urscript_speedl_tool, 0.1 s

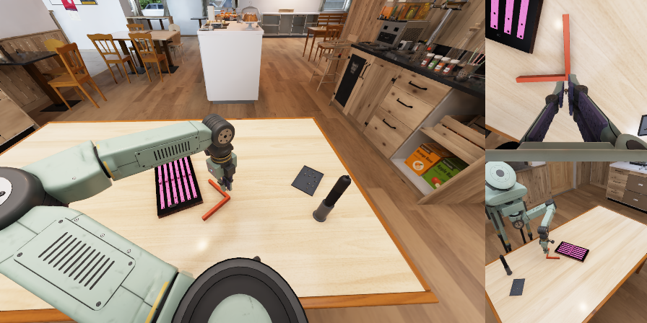R -65 488 359, 0 100 0, 73 0 69, 6. Base. Head -2 45. Camera 577, 0 71 71, 100 0 0

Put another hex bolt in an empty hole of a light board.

speedl(in_tool([0.126, -0.190, 0.020, -0.05, -0.01, -1.11]), a=5)
rq_move(242)
set_base([0.000, 0.000, 0.00])
set_head([0.00, 0.00])
